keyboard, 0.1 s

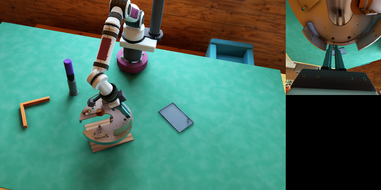R 2 900 631, 44 89 6, -17 1 99, 8. Camera 1042, 6 77 63, 100 -7 0

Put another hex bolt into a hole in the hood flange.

> d1 f1 x7
